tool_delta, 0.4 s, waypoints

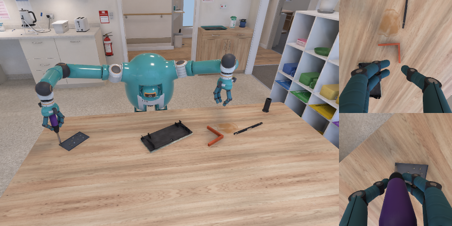R -635 676 892, -8 100 2, 43 2 90, 24, tips 0 -21 144, 12 22 146, -12 20 145. L 293 563 970, 0 100 0, 53 0 -85, 24, tips 0 21 145, 12 -20 147, -12 -20 147. Base. Camera 1586, 0 55 84, 100 0 0

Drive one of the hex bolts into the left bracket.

R445515504502541462485t500527488i500477491m500479492 L500500500500500500501t500501500i500500500m500499500 B500500500
